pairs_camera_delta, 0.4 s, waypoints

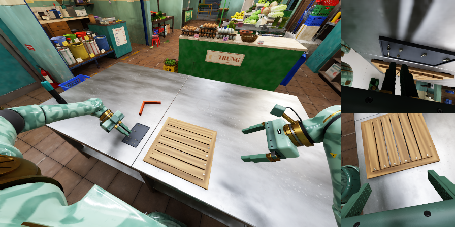R 272 109 410, -54 39 75, 42 -64 64, 110. L -232 105 618, 72 66 21, 42 -65 63, 10. Base. Head 23 46. Camera 562, 0 -70 -72

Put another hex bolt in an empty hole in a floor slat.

R: position x=+0 y=+0 z=+0 | L: position x=+32 y=+31 z=+10 rotation rx=-0.1 ry=-1.8 rz=-1.8 | base forward=+0 left=+0 turn_left=+0.0 | head pan=+0.1 tilt=-0.1
